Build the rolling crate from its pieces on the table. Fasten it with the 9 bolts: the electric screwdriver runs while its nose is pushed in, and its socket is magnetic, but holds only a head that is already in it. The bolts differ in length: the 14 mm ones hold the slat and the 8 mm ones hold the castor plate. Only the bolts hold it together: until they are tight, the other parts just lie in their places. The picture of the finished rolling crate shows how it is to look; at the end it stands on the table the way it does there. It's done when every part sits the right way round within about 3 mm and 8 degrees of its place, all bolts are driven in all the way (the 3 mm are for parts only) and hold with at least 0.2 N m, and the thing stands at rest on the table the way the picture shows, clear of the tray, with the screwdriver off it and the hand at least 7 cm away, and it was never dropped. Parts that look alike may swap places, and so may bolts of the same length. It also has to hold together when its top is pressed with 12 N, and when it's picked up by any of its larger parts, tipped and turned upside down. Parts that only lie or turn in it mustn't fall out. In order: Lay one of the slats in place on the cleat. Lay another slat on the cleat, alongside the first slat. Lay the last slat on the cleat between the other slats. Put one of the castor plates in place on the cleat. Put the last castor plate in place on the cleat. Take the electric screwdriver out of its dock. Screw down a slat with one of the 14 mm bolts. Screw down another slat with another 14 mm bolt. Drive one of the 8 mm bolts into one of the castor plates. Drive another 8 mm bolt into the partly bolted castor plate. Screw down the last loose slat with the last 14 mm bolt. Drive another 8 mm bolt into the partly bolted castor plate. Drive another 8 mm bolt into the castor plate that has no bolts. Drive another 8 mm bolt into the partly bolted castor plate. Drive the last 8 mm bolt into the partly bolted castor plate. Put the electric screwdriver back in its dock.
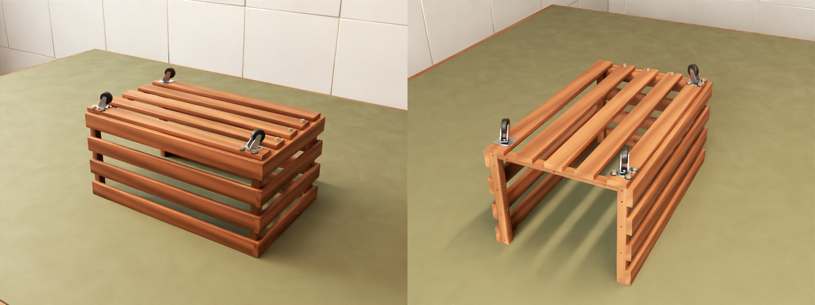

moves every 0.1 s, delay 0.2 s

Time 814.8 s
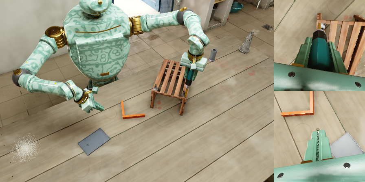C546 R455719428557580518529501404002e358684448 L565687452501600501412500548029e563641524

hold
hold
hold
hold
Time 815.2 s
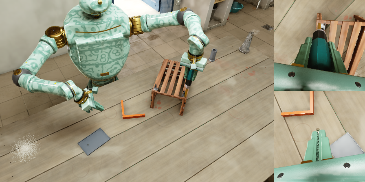C546 R455719428557580518529501404002e358684448 L565688452501600500412500548029e563641524

L500503500
hold
hold
hold
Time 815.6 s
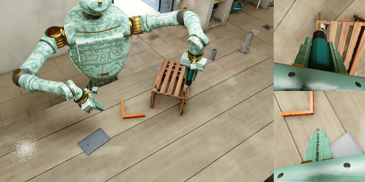C546 R455719429557580518529501404002e358684448 L565688452501600500412500548029e563641524

hold
L500504501
hold
hold
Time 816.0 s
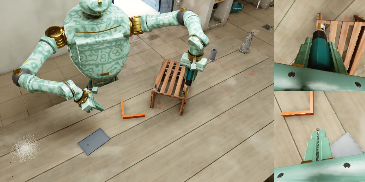C546 R455719428557580518529501404002e358684448 L565688452501600501412500548029e563641524

L500504500
hold
hold
hold
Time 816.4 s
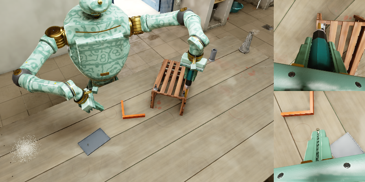C546 R455719428557580518529501404002e358684448 L565688452501600500412500548029e563642524

hold
hold
hold
hold
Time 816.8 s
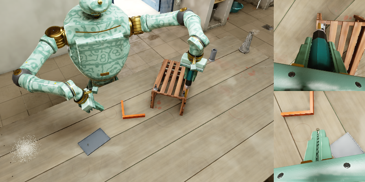C546 R455719429557580518529501404002e358684448 L565688452501600501412500548029e563642524

hold
hold
hold
hold
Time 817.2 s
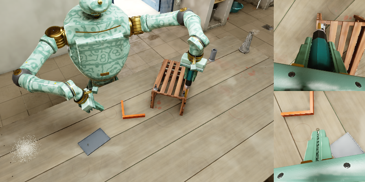C546 R455719428557580518529501404002e358684448 L565688452501600501412500548029e563642524

hold
hold
hold
hold
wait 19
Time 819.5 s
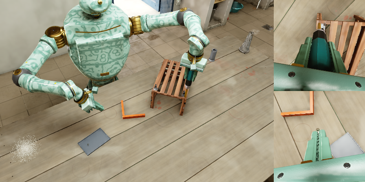C546 R455719429557580518529501404002e358684448 L565688452501600501412500548029e563642524

hold
hold
hold
hold
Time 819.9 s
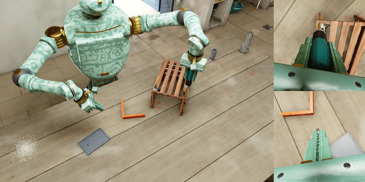C546 R455719429557580518529501404002e358684448 L565688452501600501412500548029e563642524

hold
hold
hold
hold
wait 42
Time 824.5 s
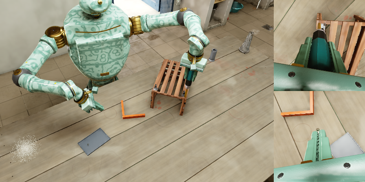C546 R455719429557580518529501404002e358684448 L565688452501600501412500548029e563642524

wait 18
L501503500500500501500
L503501501500500503500
L506499502499500505500
L510500504497500508500
L513501505496500511500
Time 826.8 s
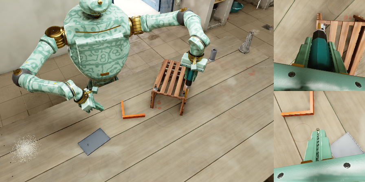C546 R455719428557580518529501404002e358684448 L566688452499600501412499548029e563642524

L515503505496500513500
L515504505496500513500
L514504504496500512500
L513504504497500511500
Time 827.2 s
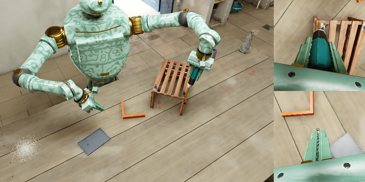C546 R455719429557580518529501404002e358684448 L571688454484599496413488548029e566645527

L510503503497500508500
L507501503498500506500
hold
L501497501500500501500
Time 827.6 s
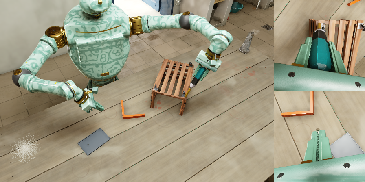C546 R455719428557580518529501404002e358684448 L576689455468594491416476549029e568649527

L500494501
L500490501
L500487501
L495484500499500501500
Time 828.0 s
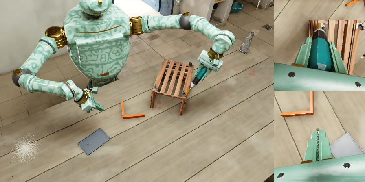C546 R455719428557580518529501404002e358684448 L577689456465593491417474549029e568649527

L481482497499500503500
L465485493499500504500
L452493491498500505500
L445500491498500506500
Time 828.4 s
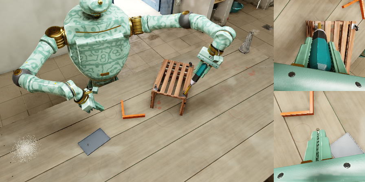C546 R455719428557580518529501404002e358684448 L574683455464593490417473549029e567647527

R500499501499500500500 L444502492498500507500
L445501492498500507500
L444499491498500507500
R499500500 L444499489498500507500e497503492
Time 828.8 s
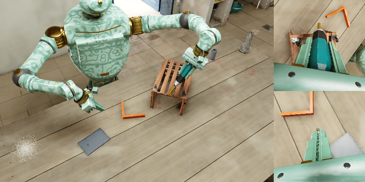C546 R455719428557580517529500404002e358684448 L553682451457590488419468550029e568649528

L443499488498500507500
L443499487498500506500
L444500489498500506500
L445501491498500507500
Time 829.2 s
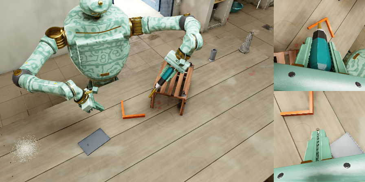C546 R455720428557581517529500404002e358685448 L529683446449585486423462551029e567651525

L445500491498500507500
L445500491498500507500
L446500491498500506500
L450502491498500506500e486502480
